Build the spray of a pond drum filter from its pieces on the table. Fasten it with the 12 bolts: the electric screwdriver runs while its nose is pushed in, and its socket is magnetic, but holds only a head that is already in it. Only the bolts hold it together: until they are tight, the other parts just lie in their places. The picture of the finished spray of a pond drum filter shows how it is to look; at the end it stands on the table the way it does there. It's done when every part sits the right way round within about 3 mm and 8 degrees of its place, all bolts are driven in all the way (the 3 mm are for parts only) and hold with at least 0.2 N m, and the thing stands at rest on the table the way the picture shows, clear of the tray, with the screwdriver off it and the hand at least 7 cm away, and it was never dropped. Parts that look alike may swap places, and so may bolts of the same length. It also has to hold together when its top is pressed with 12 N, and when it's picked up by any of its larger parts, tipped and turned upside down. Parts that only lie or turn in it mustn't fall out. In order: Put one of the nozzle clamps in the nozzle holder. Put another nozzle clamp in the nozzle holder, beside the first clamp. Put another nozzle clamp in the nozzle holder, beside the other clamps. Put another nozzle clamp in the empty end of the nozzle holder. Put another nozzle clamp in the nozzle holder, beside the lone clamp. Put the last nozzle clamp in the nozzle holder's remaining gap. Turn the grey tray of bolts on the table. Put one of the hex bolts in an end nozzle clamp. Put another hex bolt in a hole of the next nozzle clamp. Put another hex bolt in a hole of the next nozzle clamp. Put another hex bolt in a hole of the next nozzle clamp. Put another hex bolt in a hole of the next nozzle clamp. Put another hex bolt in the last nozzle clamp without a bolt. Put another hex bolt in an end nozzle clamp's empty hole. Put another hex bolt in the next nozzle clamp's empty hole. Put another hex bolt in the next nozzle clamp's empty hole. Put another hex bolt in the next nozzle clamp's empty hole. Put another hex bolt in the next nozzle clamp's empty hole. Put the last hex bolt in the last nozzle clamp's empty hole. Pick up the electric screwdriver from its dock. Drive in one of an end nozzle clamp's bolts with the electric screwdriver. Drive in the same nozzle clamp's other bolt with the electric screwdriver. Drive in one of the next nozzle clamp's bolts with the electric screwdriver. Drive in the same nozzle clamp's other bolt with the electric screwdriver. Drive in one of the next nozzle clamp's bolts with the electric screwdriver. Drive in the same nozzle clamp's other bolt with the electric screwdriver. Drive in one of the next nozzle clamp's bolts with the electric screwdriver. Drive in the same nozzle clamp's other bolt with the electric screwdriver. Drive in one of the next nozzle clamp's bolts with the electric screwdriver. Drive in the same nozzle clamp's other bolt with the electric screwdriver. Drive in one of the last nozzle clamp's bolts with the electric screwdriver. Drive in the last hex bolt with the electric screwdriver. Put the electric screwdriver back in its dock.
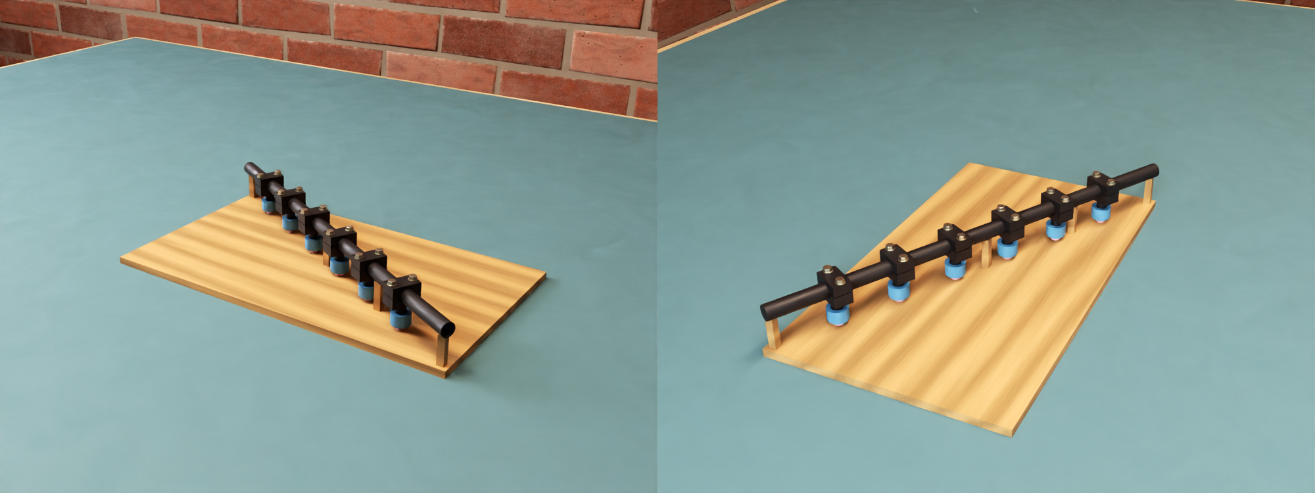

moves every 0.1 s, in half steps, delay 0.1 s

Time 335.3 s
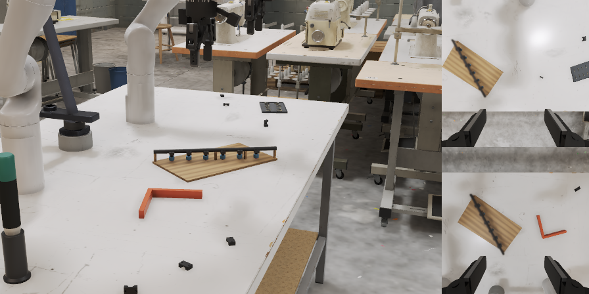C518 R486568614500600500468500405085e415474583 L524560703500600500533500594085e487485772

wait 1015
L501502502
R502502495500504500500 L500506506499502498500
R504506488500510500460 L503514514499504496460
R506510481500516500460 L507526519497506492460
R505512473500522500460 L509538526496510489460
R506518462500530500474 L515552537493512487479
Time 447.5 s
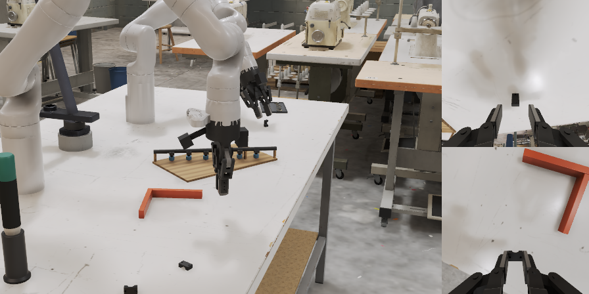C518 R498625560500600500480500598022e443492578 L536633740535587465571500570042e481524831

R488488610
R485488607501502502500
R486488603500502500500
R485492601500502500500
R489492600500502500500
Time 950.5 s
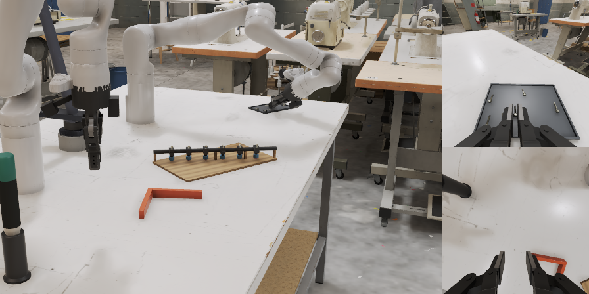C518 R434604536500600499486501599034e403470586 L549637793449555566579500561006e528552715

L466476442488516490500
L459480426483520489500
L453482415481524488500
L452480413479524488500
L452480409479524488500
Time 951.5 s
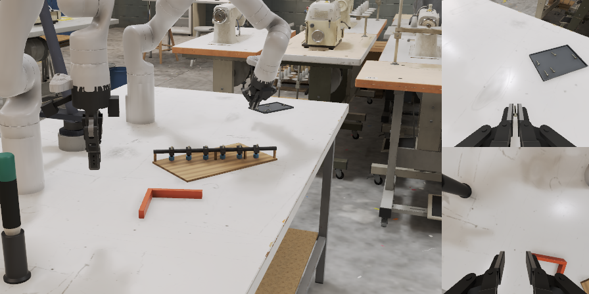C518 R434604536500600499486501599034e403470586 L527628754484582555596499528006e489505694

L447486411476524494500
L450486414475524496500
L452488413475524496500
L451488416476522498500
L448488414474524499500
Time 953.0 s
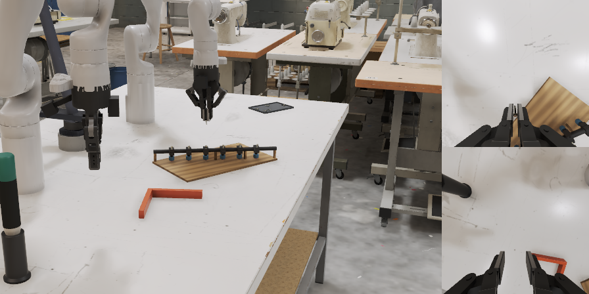C518 R434604536500600499486501599034e403470586 L488621685502600494594496466006e453475717

L452500407476524511500
L448502408477522513500
L449504410477522513500e557518499
L454506419477520513500
L459510434481518511500
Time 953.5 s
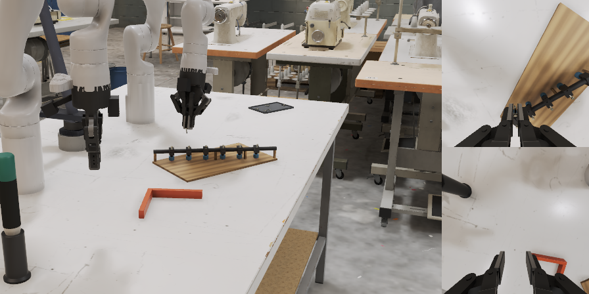C518 R434604536500600499486501599034e403470586 L474621661490596476585496448006e461477717

L470512451484514510500
L479514465490510508500
L488514479494504506500
L496514489497502503500
L501512497
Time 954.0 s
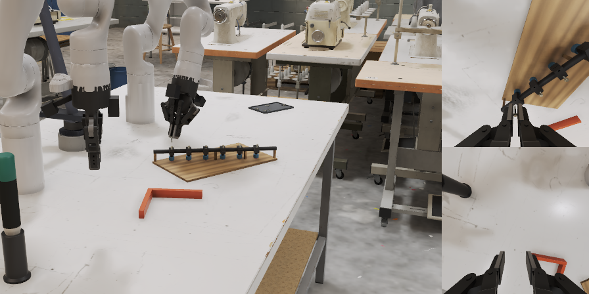C518 R434604536500600499486501599034e403470586 L466624649480592467579495439006e472482714

L500506500498500501500
hold
hold
hold
hold
hold
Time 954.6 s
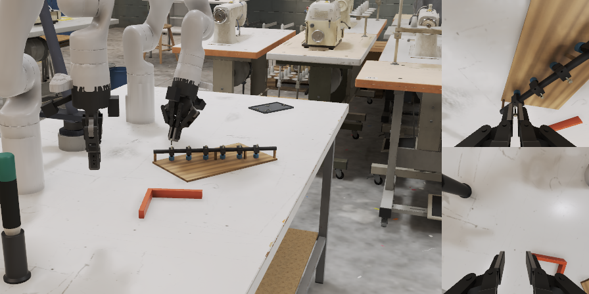C518 R434604536500600499486501599034e403470586 L466626649479592466579495439006e475483714

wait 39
L500504500
L500506500
L498510501
L497508499
L498506501
L499502498
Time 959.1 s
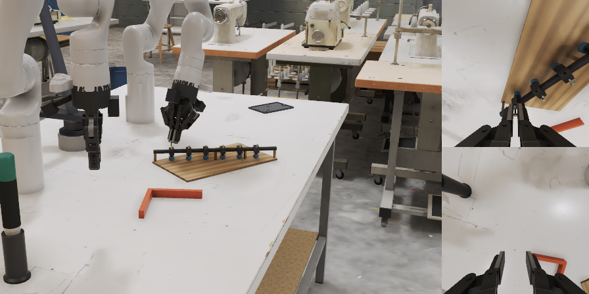C518 R434604536500600499486501599034e403470586 L466627649479592466579495439006e476485713

hold
L499502498
L499502498
L499502498
hold
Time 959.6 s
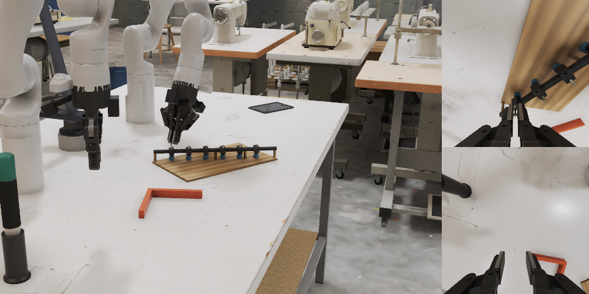C518 R434604536500600499486501599034e403470586 L466627649479592466579495439006e476485713

hold
L499504498
hold
hold
hold
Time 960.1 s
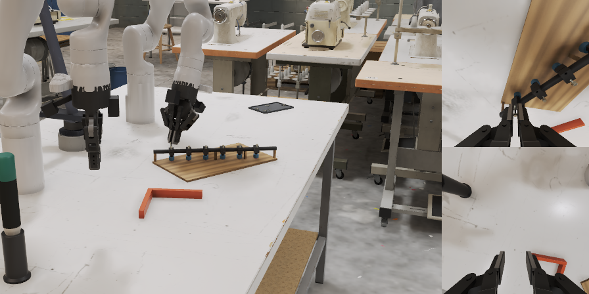C518 R434604536500600499486501599034e403470586 L466628649479592466579495439006e476485713

hold
hold
hold
hold
hold
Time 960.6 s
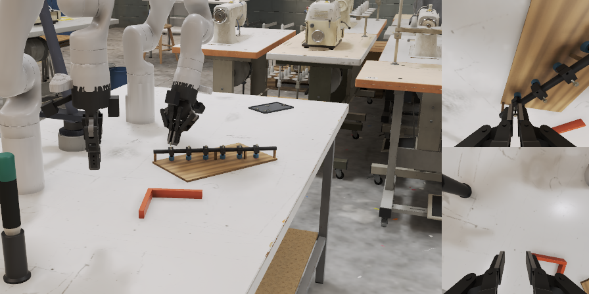C518 R434604536500600499486501599034e403470586 L466628648479592466579495439006e476485712

hold
hold
hold
hold
hold
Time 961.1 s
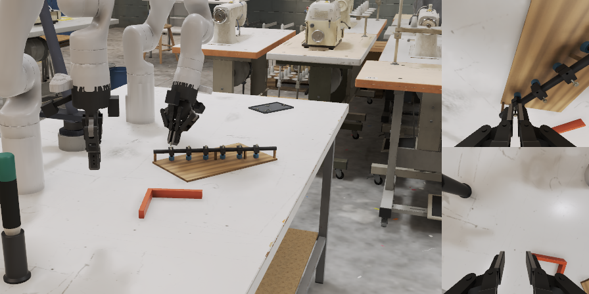C518 R434604536500600499486501599034e403470586 L466628648479592466579495439006e477485713

hold
hold
hold
hold
hold
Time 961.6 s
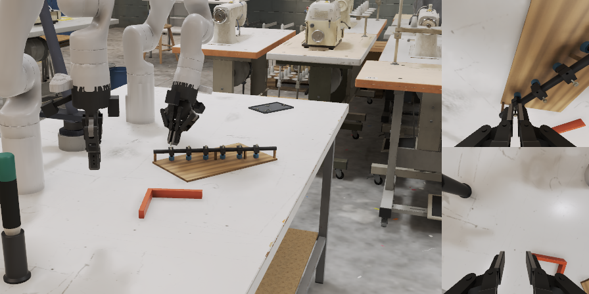C518 R434604536500600499486501599034e403470586 L466628648479592466579495439006e476485713

hold
hold
hold
L500502500
L500504500
L502506499
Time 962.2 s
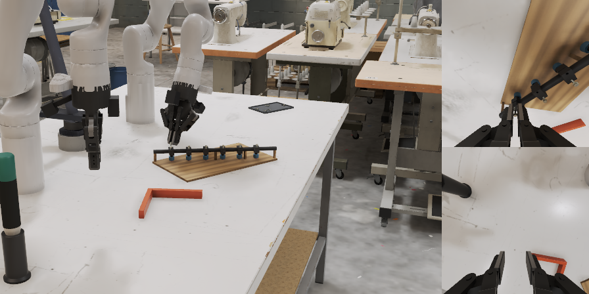C518 R434604536500600499486501599034e403470586 L466628648479592466579495439006e477485713

L503504501
L501504502
hold
L498504501
hold
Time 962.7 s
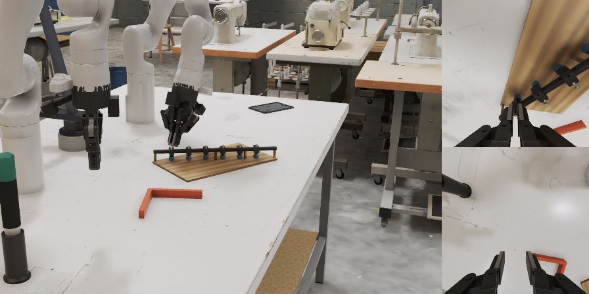C518 R434604536500600499486501599034e403470586 L466629649479592466579495439006e478486712

L500502500
L500502500
hold
hold
L499502498
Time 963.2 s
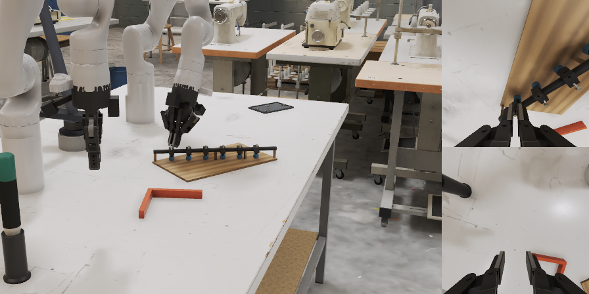C518 R434604536500600499486501599034e403470586 L466630649479592466579495439006e478486712

hold
L497504499
hold
L499502498
hold
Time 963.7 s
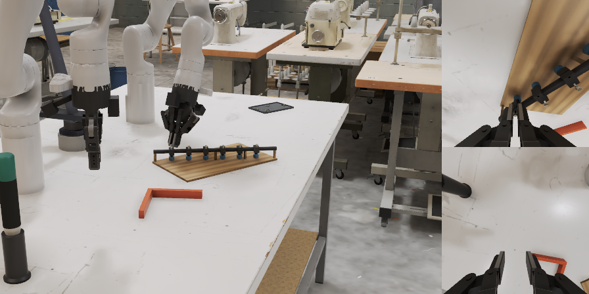C518 R434604536500600499486501599034e403470586 L466630649479592466579495439006e478486712

hold
hold
hold
hold
hold
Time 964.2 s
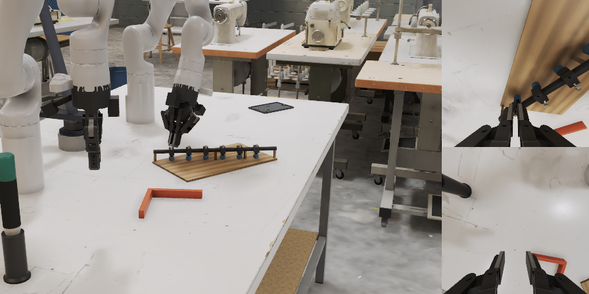C518 R434604536500600499486501599034e403470586 L466630649479592466579495439006e478486712

hold
hold
hold
hold
hold
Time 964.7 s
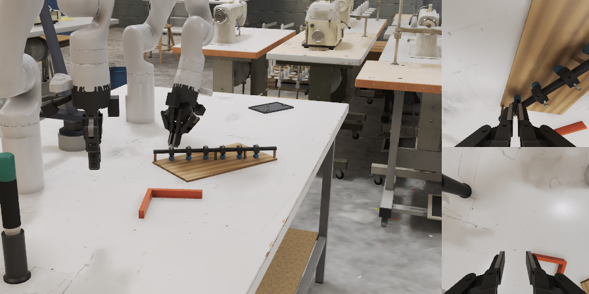C518 R434604536500600499486501599034e403470586 L466630649479592466579495439006e478486712

hold
hold
hold
hold
hold
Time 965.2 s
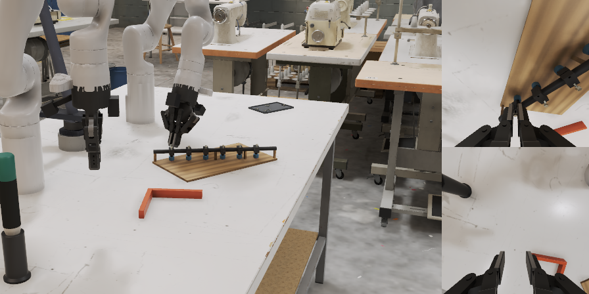C518 R434604536500600499486501599034e403470586 L466630649479592466579495439006e478486712

hold
hold
hold
hold
hold
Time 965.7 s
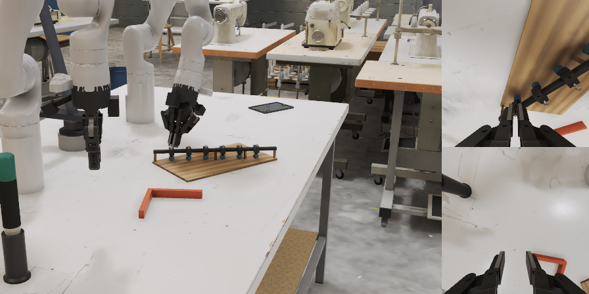C518 R434604536500600499486501599034e403470586 L466630649479592466579495439006e478486712

hold
hold
hold
hold
hold
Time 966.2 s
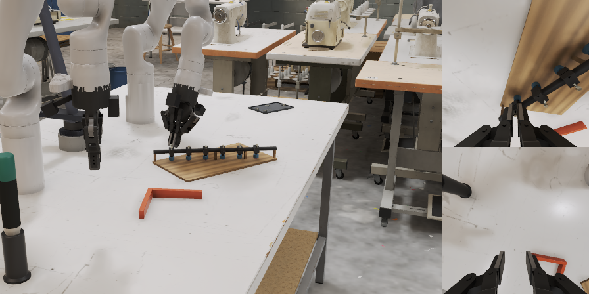C518 R434604536500600499486501599034e403470586 L466630649479592466579495439006e478486712

hold
hold
hold
hold
hold
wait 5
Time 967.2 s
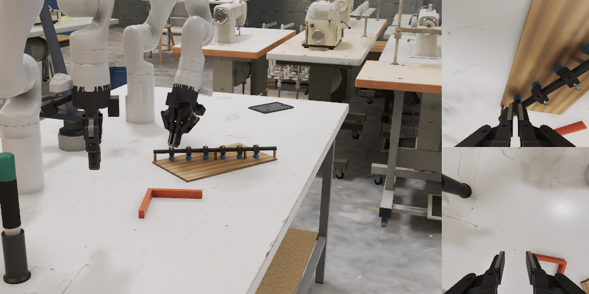C518 R434604536500600499486501599034e403470586 L466630649479592466579495439006e478486712

hold
hold
hold
hold
hold
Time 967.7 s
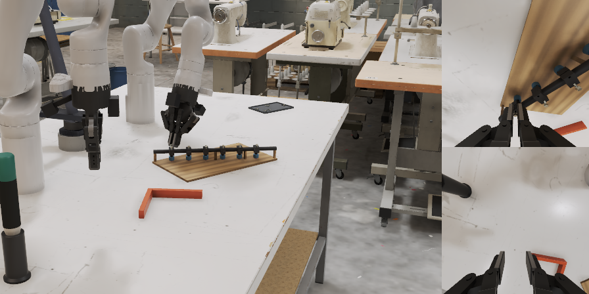C518 R434604536500600499486501599034e403470586 L466630649479592466579495439006e478486712

hold
hold
L499502498500500500505
hold
hold
L500500500
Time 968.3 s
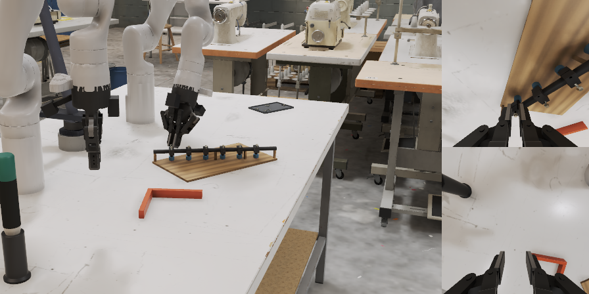C518 R434604536500600499486501599034e403470586 L466630649479592466579495439011e478486712

hold
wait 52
L500496500
L503490501
L506484506502498499500
L509480514504496499500
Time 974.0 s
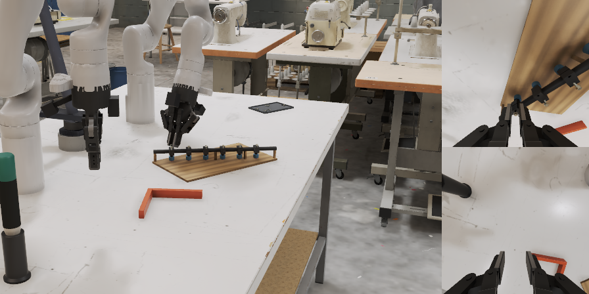C518 R434604536500600499486501599034e403470586 L466629649479592466579495439011e477486712

L516478528507492495500
L528478543510488492500
L539486561516484490500
L546492570519480489500
L549496578522478490500
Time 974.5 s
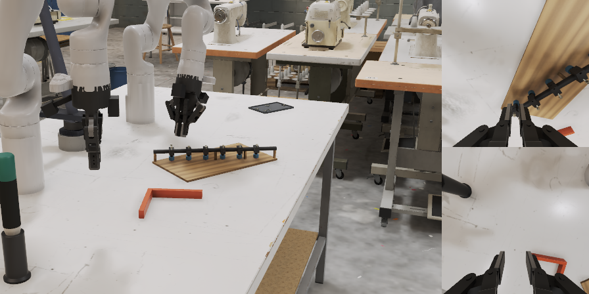C518 R434604536500600499486501599034e403470586 L472624657487595471584495446011e467479716

L552494579524476489500
L555496582524476489500
L556498584526476489500
L557502588526474491500
L557502588527474492500
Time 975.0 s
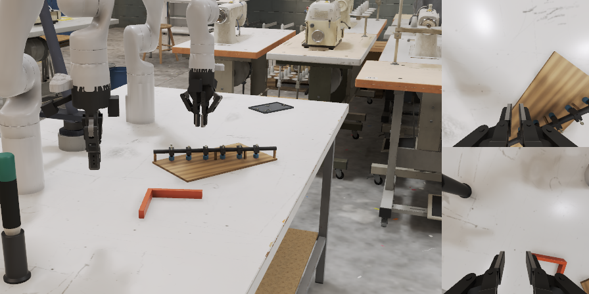C518 R434604536500600499486501599034e403470586 L486623678499599489593497464011e456476715

L558502590528474494500
L556502586528476494500
L557502584528476494500
L557504582528476496500
L560508578527476499500
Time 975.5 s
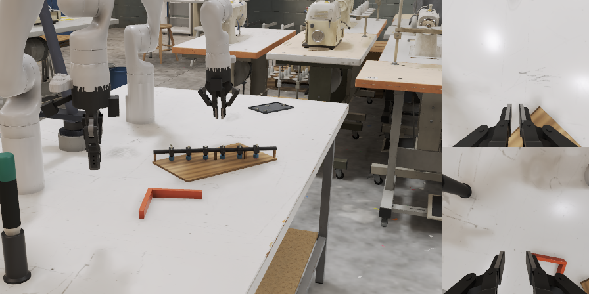C518 R434604536500600499486501599034e403470586 L500623701504599512599497485011e455479709

L560510578527476499500
L556508580528476501500
L549504584526476501500
L547504585524476502500
L547504583525476504500
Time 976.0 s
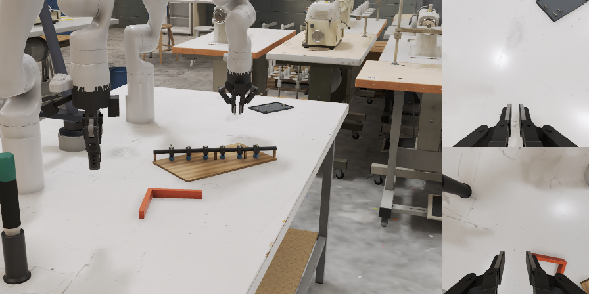C518 R434604536500600499486501599034e403470586 L514624721499594535600498506011e465488698

L550506582525476506500e573558472
L553510583525476506500
L553512583524476506500
L550512580524476508500
L548512581524476508500
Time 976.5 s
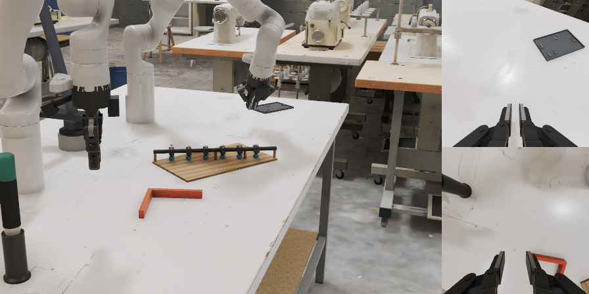C518 R434604536500600499486501599034e403470586 L527626743485584552596500528011e484503691

L548514581522476509500
L549514584522476509500
L550514586521476512500
L547516583520476514500
L544516582520476514500
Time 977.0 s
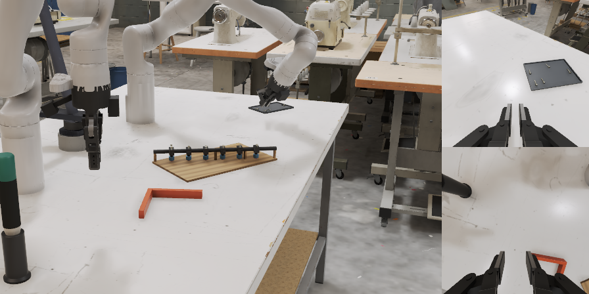C518 R434604536500600499486501599034e403470586 L540628764466570563588500548011e507526694

L538518571517480513500
L530520561514484510500
L521520548511488507500
L511520536508490506500
L506514523
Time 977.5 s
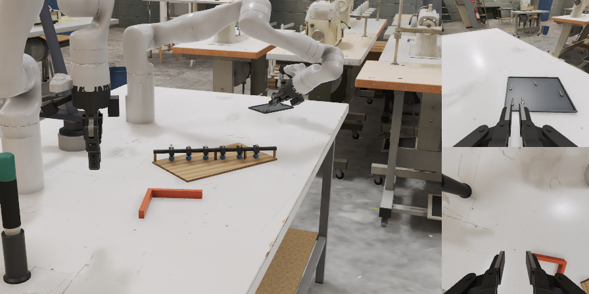C518 R434604536500600499486501599034e403470586 L549633781448557564578500562011e525550709

L502510512
L501504504500500500500
hold
hold
hold
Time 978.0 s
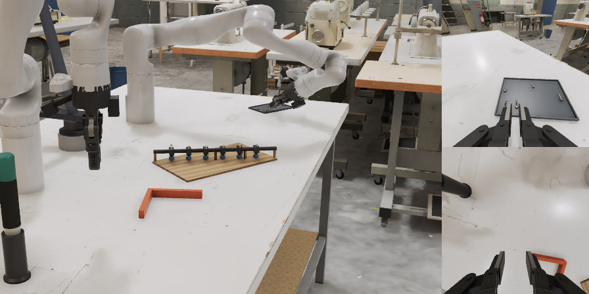C518 R434604536500600499486501599034e403470586 L549635785446554564576500565011e528554712

hold
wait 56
L499502503
L496504508
L490506514500498500500
L487510517
